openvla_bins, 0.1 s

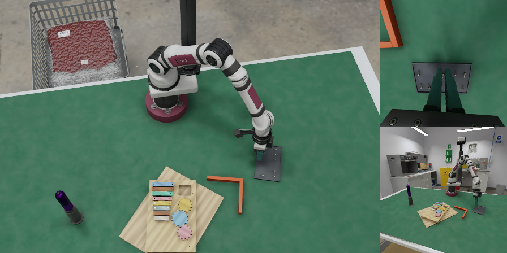R 260 110 1630, 9 53 84, 24 -83 50, 6. Camera 1504, -1 -50 -87

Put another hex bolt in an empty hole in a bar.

114 132 119 125 110 128 1
